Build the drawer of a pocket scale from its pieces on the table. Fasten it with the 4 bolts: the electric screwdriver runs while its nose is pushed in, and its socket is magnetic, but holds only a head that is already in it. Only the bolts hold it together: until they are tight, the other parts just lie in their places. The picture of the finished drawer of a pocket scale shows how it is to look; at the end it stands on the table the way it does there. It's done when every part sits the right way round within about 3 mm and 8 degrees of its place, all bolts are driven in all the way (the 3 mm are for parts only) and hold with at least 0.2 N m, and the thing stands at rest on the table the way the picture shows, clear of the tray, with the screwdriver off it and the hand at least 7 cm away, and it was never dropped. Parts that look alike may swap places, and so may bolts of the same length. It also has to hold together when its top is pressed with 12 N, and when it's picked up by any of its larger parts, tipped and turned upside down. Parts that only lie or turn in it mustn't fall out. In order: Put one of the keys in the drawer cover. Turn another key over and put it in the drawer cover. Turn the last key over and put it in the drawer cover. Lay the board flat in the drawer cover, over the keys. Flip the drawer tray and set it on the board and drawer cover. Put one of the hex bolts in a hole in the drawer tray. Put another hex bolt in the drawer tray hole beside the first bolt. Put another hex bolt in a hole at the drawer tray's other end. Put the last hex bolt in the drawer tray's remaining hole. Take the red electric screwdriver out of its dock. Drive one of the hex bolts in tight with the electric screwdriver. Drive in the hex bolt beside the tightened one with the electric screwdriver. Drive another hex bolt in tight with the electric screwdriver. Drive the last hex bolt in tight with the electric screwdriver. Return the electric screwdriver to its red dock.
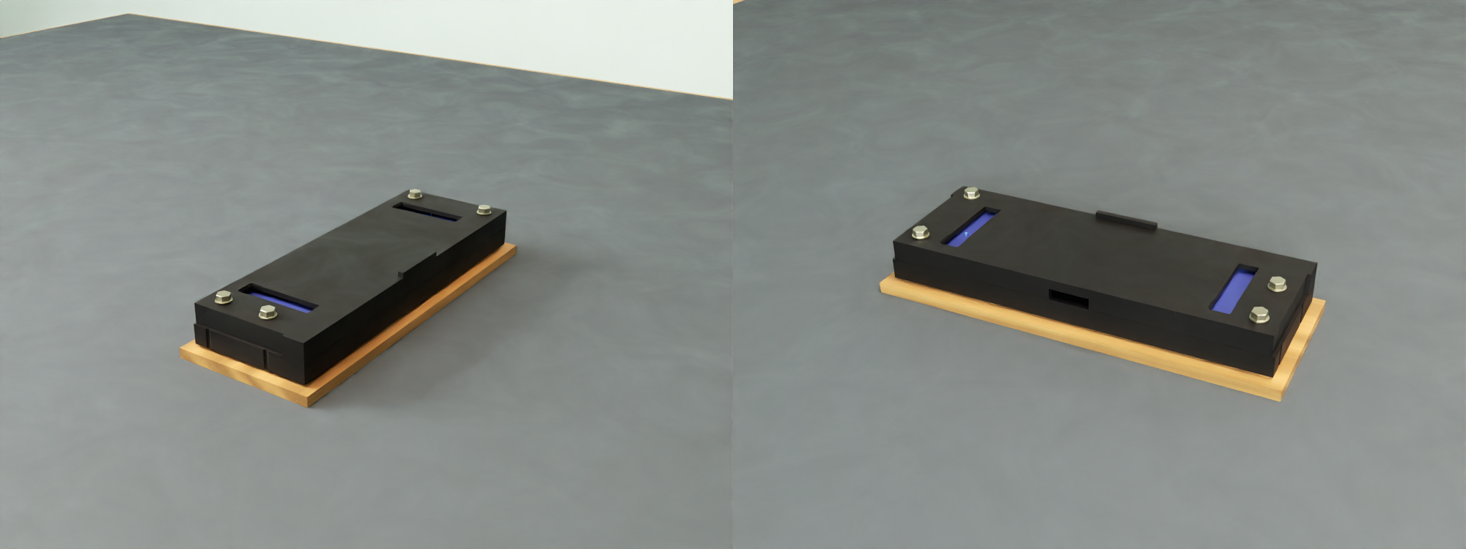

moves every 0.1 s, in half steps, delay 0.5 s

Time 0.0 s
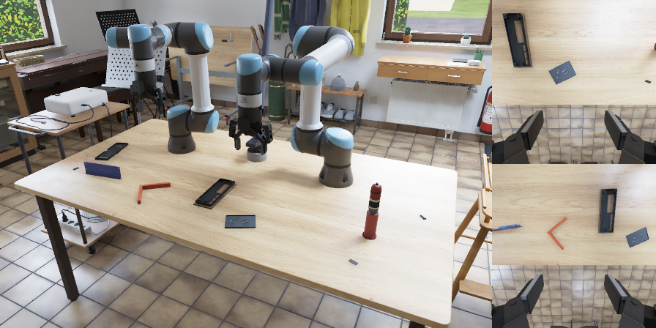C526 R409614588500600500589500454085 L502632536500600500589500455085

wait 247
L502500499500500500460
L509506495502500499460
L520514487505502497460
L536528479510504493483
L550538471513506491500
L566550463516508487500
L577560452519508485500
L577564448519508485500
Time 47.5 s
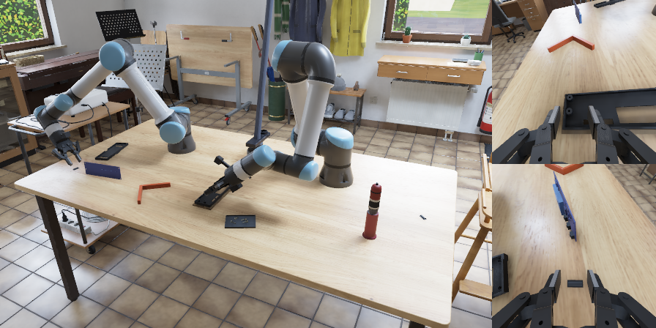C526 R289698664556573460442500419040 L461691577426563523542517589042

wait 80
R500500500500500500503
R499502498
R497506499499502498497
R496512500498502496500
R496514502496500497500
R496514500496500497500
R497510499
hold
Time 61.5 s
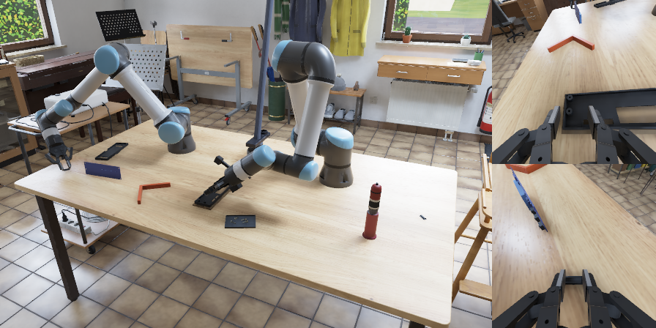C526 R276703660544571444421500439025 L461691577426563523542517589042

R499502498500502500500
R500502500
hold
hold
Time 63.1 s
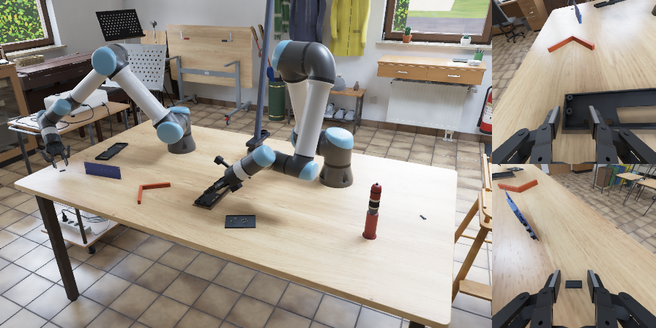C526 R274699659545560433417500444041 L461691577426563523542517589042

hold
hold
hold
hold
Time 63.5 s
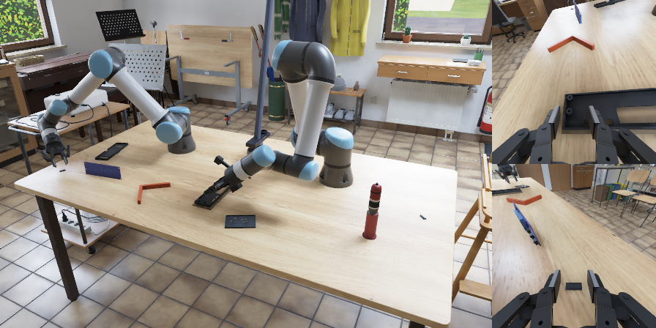C526 R273698660548550428417500444041 L461691577426563523542517589042

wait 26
R500500500500500500494
R500502500
R500504500
R502508499
R501510497
R499510498
R498510501
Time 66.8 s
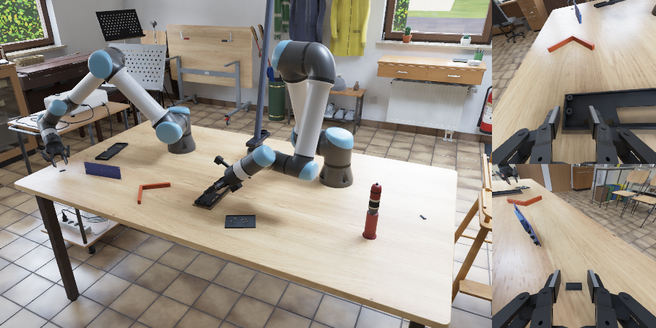C526 R273698660548550428417500444034 L461691577426563523542517589042

R499512503
R501512502498502501500
R500510500
R499508498500500500500
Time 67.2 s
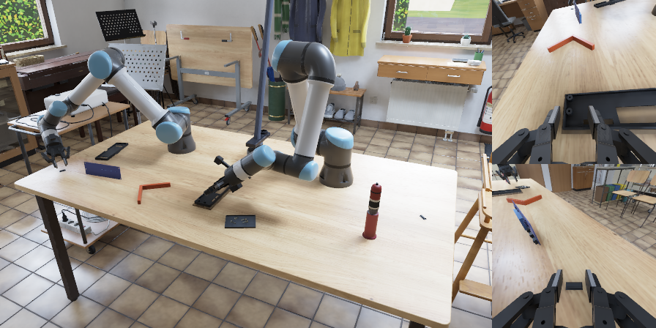C526 R273700659549550428417501444035 L461691577426563523542517589042

hold
R500502500
hold
R500500500500500500491
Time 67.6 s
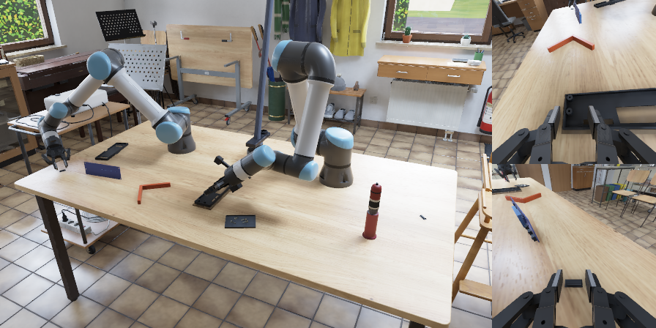C526 R273702660548550428417500445035 L461691577426563523542517589042

hold
hold
hold
R500502500
R500504500
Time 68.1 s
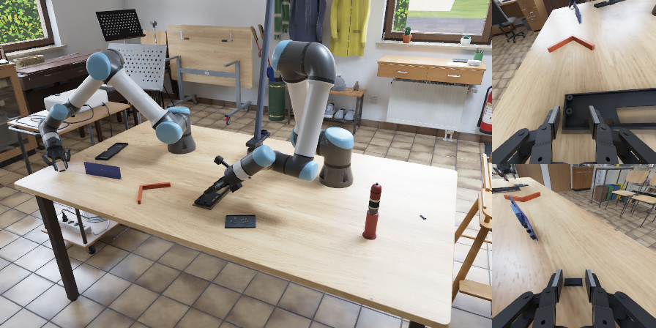C526 R273703659548550428417500445035 L461691577426563523542517589042

R500506500
R500500500
hold
hold
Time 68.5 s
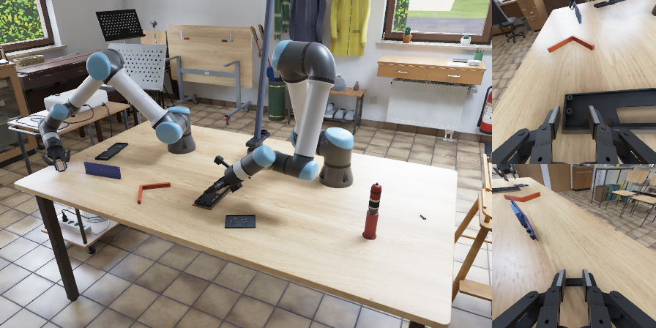C526 R273703659548550428417500445026 L461691577426563523542517589042

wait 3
R500500500500500500490
R500500500500500500490
R500500500500500500490
hold
hold
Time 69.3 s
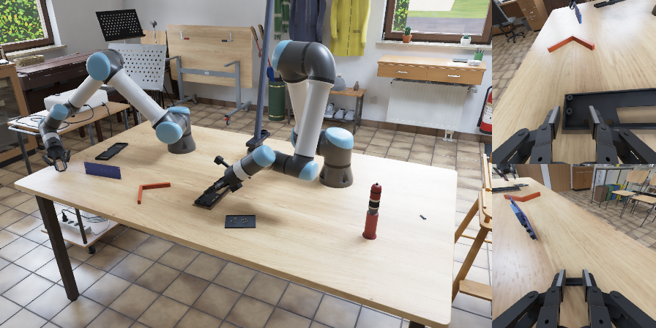C526 R273703659548550428417500445026 L461691577426563523542517589042

hold
R500502500500500500504
hold
hold
hold
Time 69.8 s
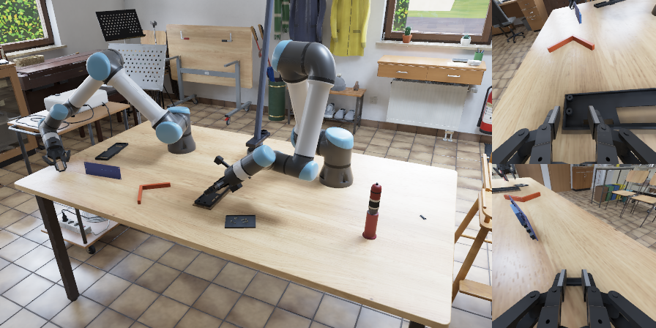C526 R273703659548550428417500445023 L461691577426563523542517589042

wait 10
R502500499504500503500
R502498499506500503500
R501496497511500508500
R500496496516500512500
R502494495525500516500
R503494496528500519500
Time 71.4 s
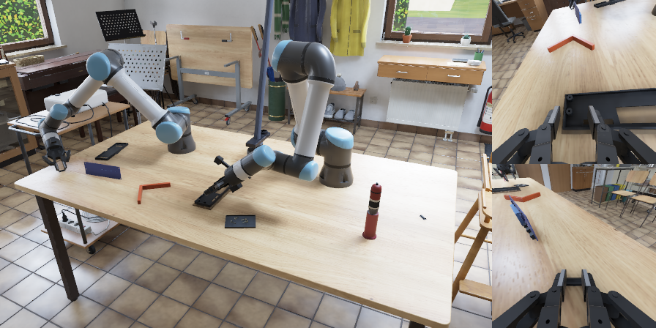C526 R273703659548550428417500445023 L461691577426563523542517589042

R502494495532500522500
R503496494532500522500
R503496494535500522500
R504496495533502523500
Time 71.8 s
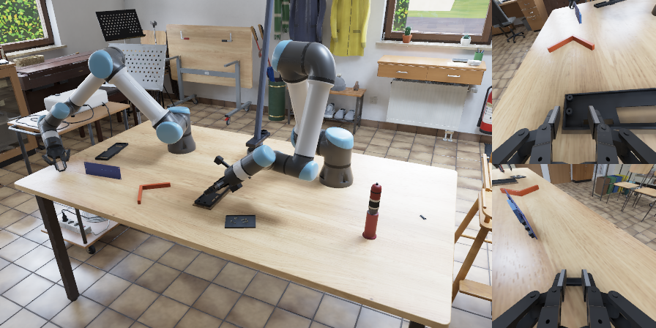C526 R273703659545557432417500444023 L461691577426563523542517589042

R503496494533500523500
R503498494533500523500
R504500495534500521500
R504502495534500521500
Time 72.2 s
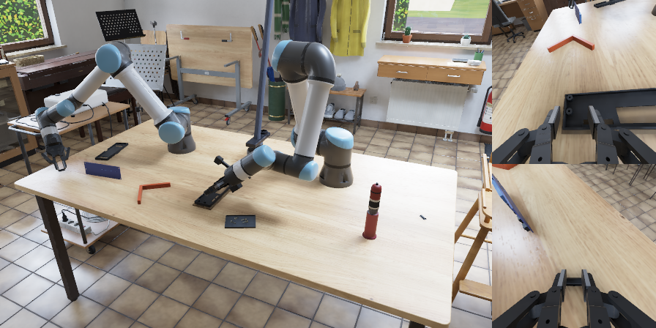C526 R274702658536577447417500444023 L461691577426563523542517589042

R504502495533500523500
R505504497533500523500
R504504498532500522500
R503504496534500521500
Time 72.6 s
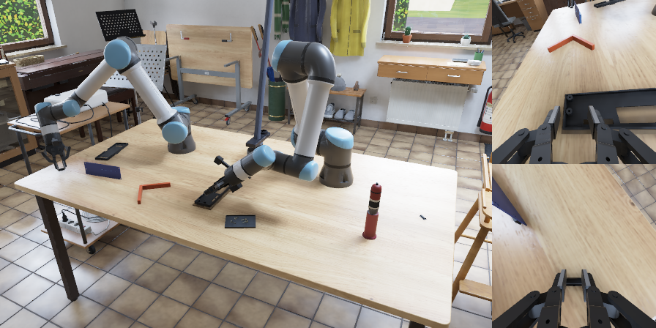C526 R275701657520593470417500445023 L461691577426563523542517589042

R503504496534500521500
R503506496534500521500
R501506497531500520500
R501506497527500517500
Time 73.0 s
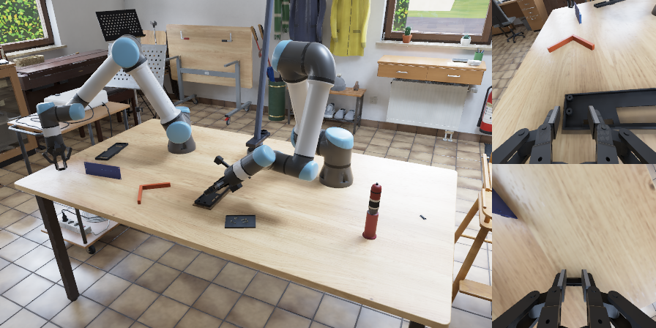C526 R275702656506599490417499445023 L461691577426563523542517589042

R502504499521500514500
R502504499514498509500
hold
R502502499503500501517
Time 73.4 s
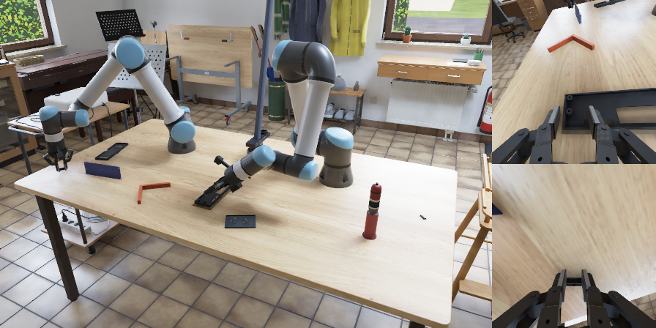C526 R276703655489598517417500445023 L461691577426563523542517589042

hold
hold
hold
hold
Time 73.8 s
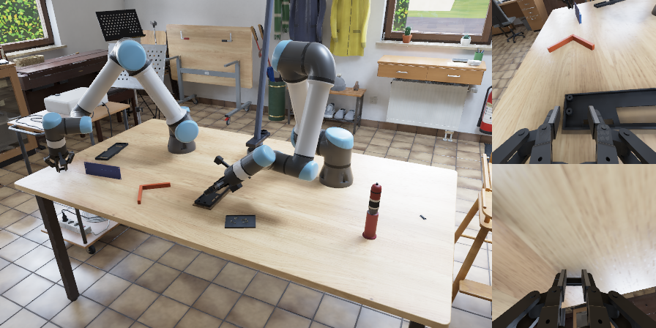C526 R276703655480594529417500444023 L461691577426563523542517589042

R500496500
R500492500497500499500
R501488502493500495500
R501488502485500490500
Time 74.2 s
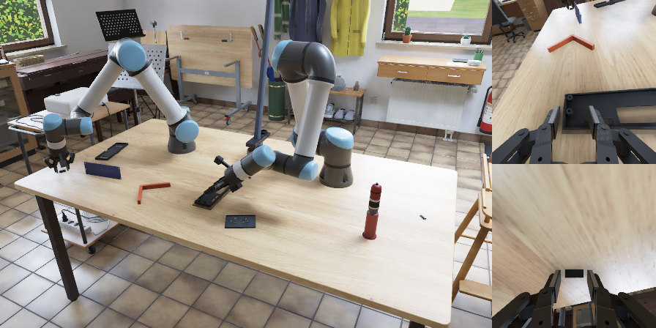C526 R276703655480593530417500444040 L461691577426563523542517589042

R499488503479500486500
R499494503475500482500
R498496501469500480500
R499496503466500479500
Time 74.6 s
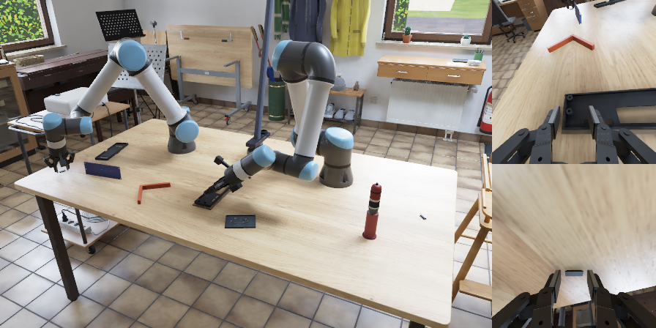C526 R276703655480594529417500444040 L461691577426563523542517589042

R499496503467500477500
R498496501467500477500
R498498501465500478500
R496498502465500478500
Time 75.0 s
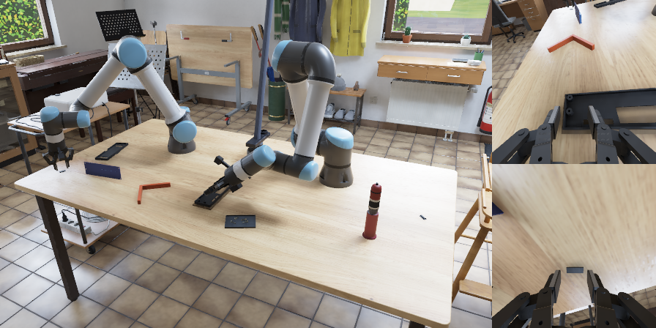C526 R276701655491599513417500444040 L461691577426563523542517589042

R499500503467500477500
R497498504467500477500
R498498501466500479500
R497498504465500478500
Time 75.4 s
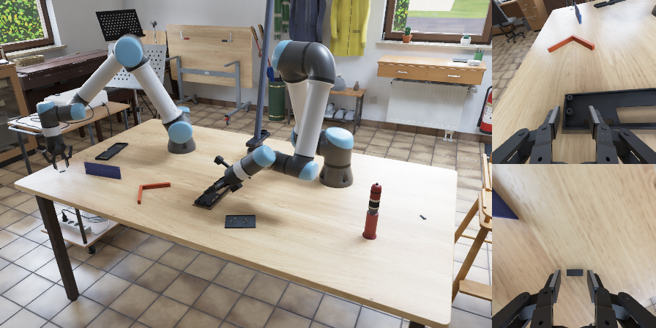C526 R276699655507599489417500444040 L461691577426563523542517589042

R499498503467500477500
R497496504468500478500
R498496501469500480500
R496496502473500483500
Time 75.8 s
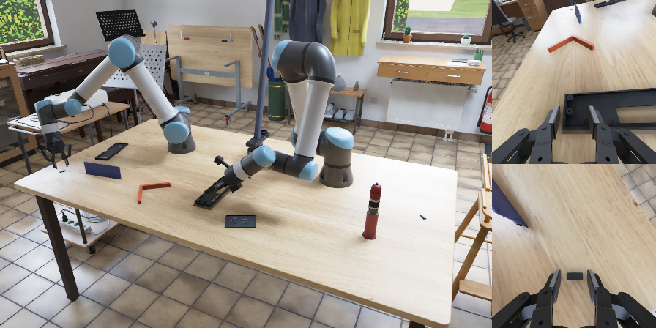C526 R275699656523591466417500445040 L461691577426563523542517589042

R499498503481500485500
R501500502487500489500
R502502499493500495500
R500500500
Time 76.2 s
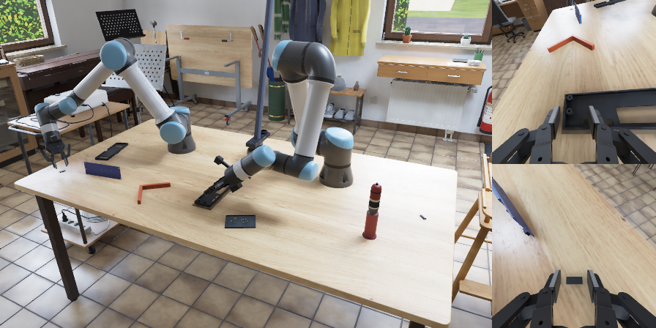C526 R275698657536576446417500445040 L461691577426563523542517589042

hold
hold
hold
hold
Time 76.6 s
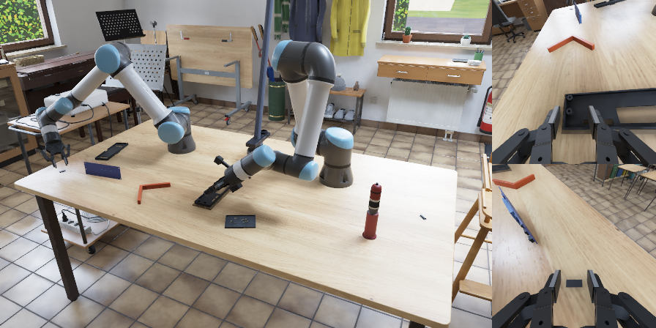C526 R275698657542565437417500445040 L461691577426563523542517589042

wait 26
R500502500
R502504499
R502508499
R502508499500498500500
R500510500
R497510499
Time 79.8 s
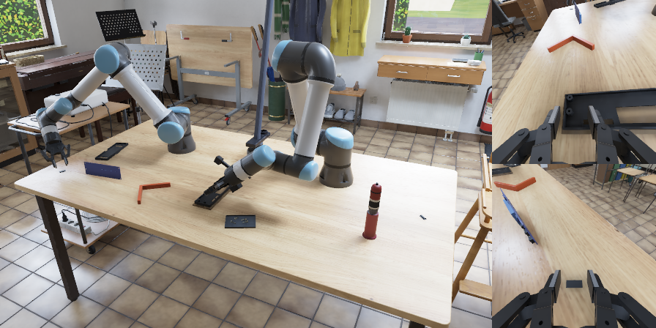C526 R275698657542564436417500445040 L461691577426563523542517589042

R497512499
R499512498
R500512500
R500510500
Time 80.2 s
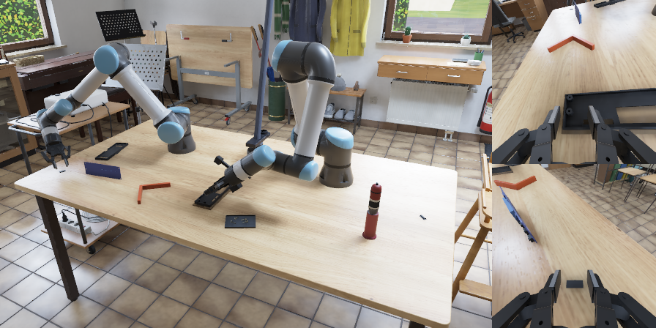C526 R275699656543564437417500444040 L461691577426563523542517589042

R500508500
R499508498
R499508498
R500508500
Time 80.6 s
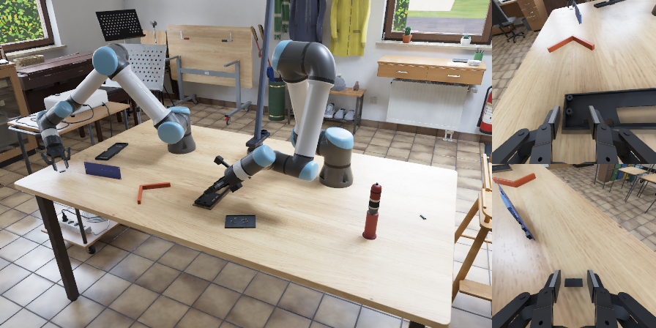C526 R275702656543564437417500444040 L461691577426563523542517589042

R500500500
hold
hold
hold
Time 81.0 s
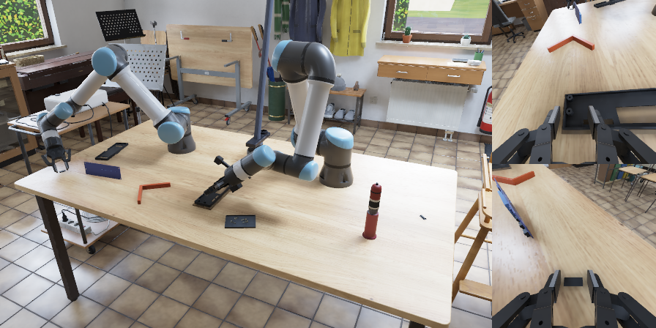C526 R275704656543564437417500444040 L461691577426563523542517589042

hold
hold
hold
R501500502
R501498502500498500485
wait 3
R500500500500500500496
hold
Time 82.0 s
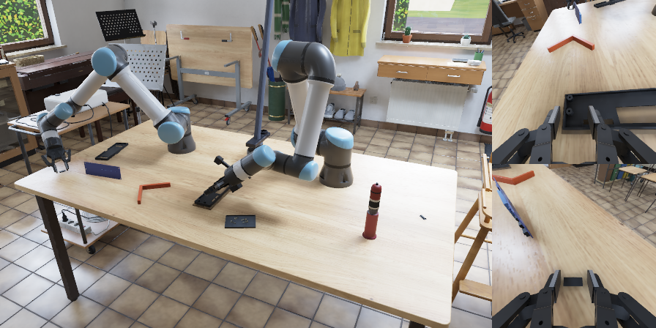C526 R275704656543564437417500444039 L461691577426563523542517589042

hold
hold
hold
hold
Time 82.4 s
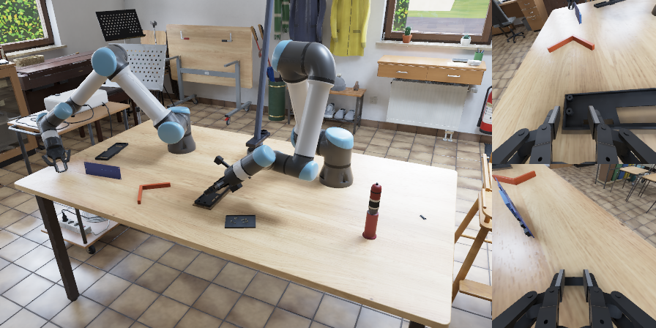C526 R275704656543564437418500443028 L461691577426563523542517589042

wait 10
R500498500 L503500501500500500503
R500496500 L513500500500498500500
R500490500 L529500496500496500495
R500482500 L554500494502496499500
R500474500 L573498493504494498500
R500468500 L593498491503490496500
R502466499 L604500488503490496500
R508466498500496500500 L608500486503490496500
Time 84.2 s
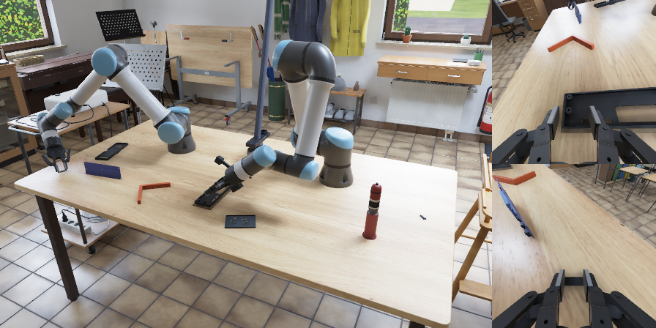C526 R275703656543564437418500443028 L463691577425563522541517590045

R518468495500492500500 L606502482503490496500
R531470490500484500500 L605502480502490495500
R543470484501476502500 L604502483503490494500
R556472477502468504500 L603502484503490494500
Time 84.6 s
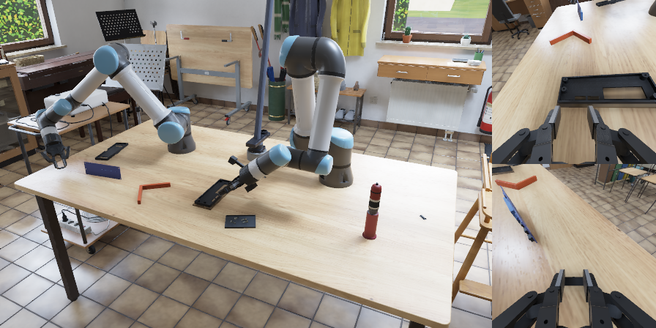C526 R275697656543564437418500443028 L480691575425563519536515592040

R567476476502464504500 L600502483503490494500
R571476476502462504500 L600502483503492494500
R573474475502462504500 L601504485502492495500
R570474474502462504500 L599504486502490495500
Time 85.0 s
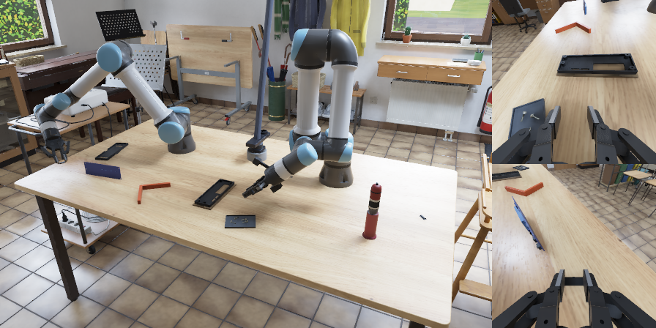C526 R280690655548565440423499437028 L504691571424563514528513595040

R570474474502462504500 L603502486503490494500
R567474476500464504500 L605496485506492494500
R568474475500462504500 L610494485504492495500
R567474476502462504500 L609494487504492495500
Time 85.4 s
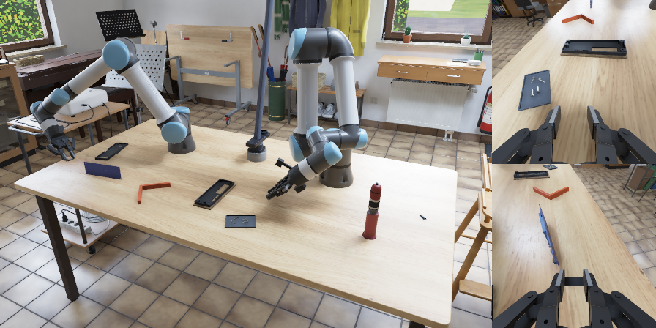C526 R294685650559567455441497419028 L525691568424564509521511597040

R567472478502462504500 L608498490504490495500
R564474480502464504500 L607500488504490495500
R565476477502462504500 L612502486504492495500
R564480475502462504500 L616504484504492495500
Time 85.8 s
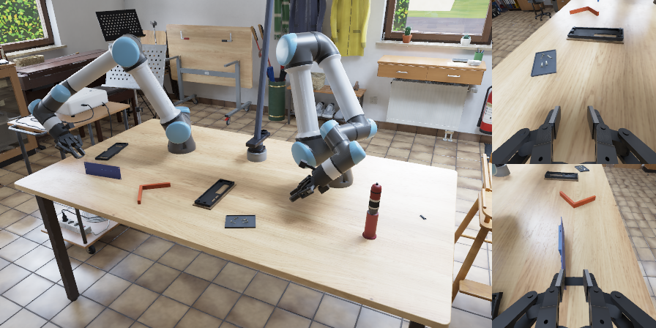C526 R309679644566570473466496406028 L547691564424565503512509599040

R565480477500464504500 L614504485504490495500
R567478478500464504500 L614502489504490495500
R568476475502464504500 L611500491505490497500
R570476474502464504500 L608500486504490498500
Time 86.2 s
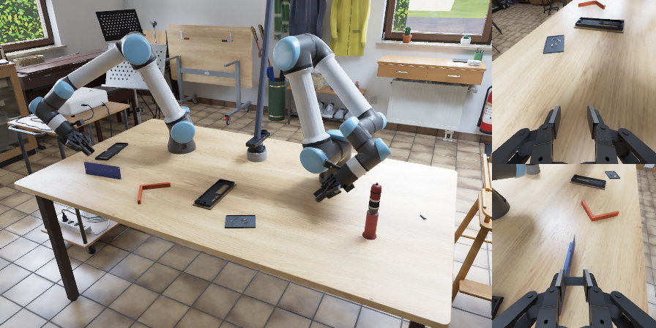C526 R324673640569572493493496400028 L571691562426567498504507600040

R570476474500464504500 L610502480503490496500
R568474475500462504500 L613506483503490496500
R568476475502462504500 L615508486503490496500
R567474476502464504500 L612504488503488496500
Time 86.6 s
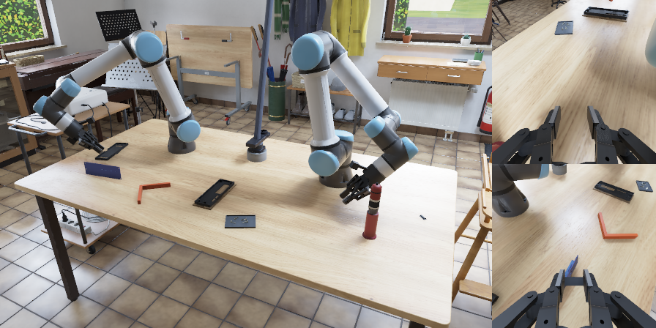C526 R338669635566574512521497402028 L595691559428569494496505600040

R562478476500466504500 L605498489503488496500
R564480475500464504500 L611498487504488498500
R565486477502464504500 L608500486504490498500
R567494478504464503500 L597508487503490496500
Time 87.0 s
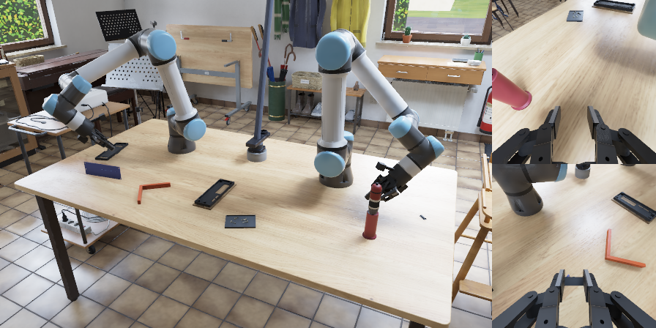C526 R351664630558576528545499410028 L616692556429570490490503599040

R569504477504464503500 L583516490501490497500
R567514476503464501500 L562522492501494497500
R563522473503464501500 L541524492501496497500
R562524472504464500500 L520522494
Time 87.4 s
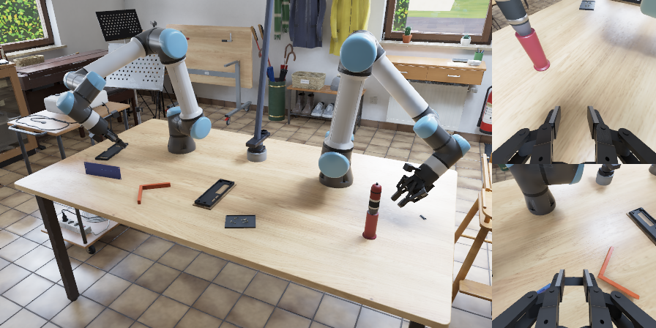C526 R367659624544578545570502428028 L643692552431571486480501598040

R563524473505464502500 L506518499
R565524477504464503500
R564524480503464501500
R566524479503462501500
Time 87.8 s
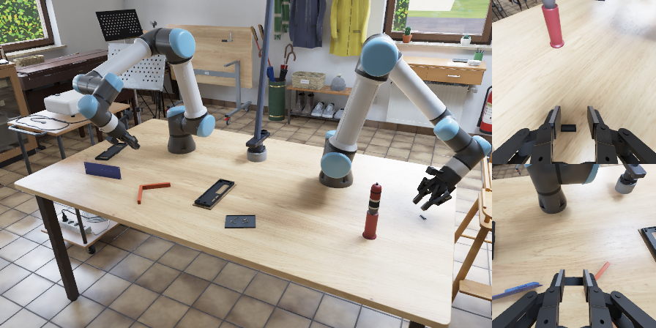C526 R380660620530577556585504447028 L658695550433573483475500597040

R565522477504464500500 L500500500
R563522478504464503500
R567524476504464503500
R567524473504464500500
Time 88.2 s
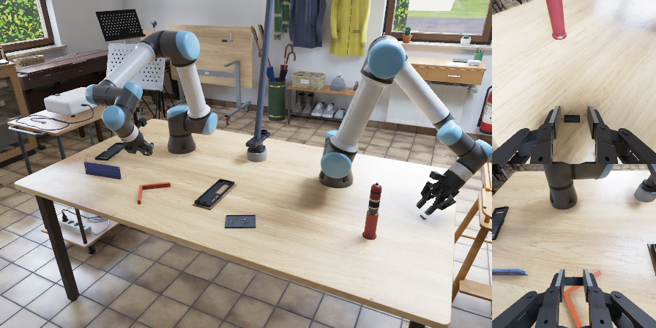C526 R396666613511575565597507476028 L661698550434573483474500597040

R566524472504464500500
R564524475503464501500
R564524475503464501500
R565526472505464502500
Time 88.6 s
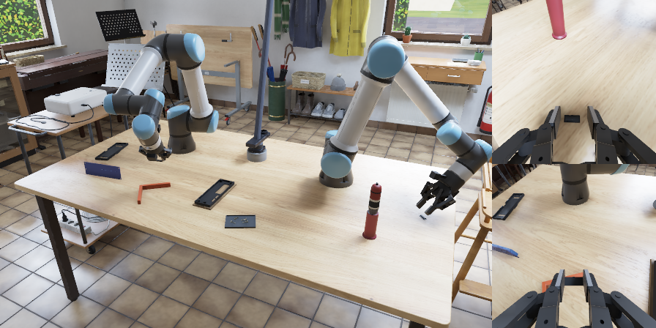C526 R408670609494573568600508501028 L661698550434573482474500597040

R564526471505464502500
R563524473503464501500
R562524476503464501500
R564524475504462503500
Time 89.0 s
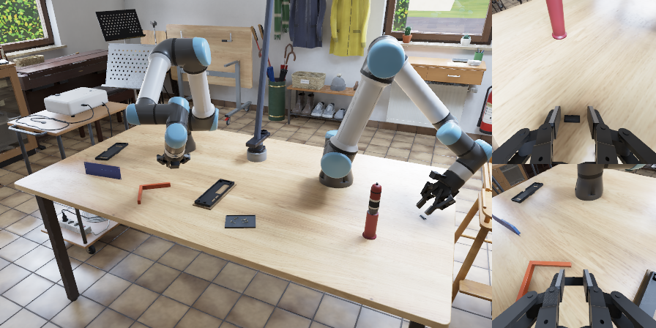C526 R422675603474571566596508528028 L661698550434573482474500597040

R566524474504462503500
R566526474504464500500
R566528474504464500500
R559526475503466501500
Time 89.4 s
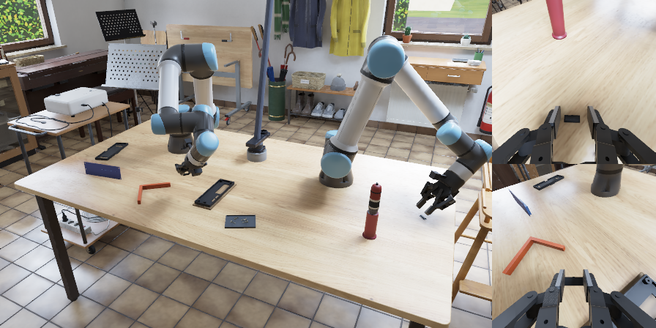C526 R436681597457568559584508553028 L661698550434573482474500597040

R554526478503470501500
R540526481503476501500
R528524485501484502500
R516518492500490500500
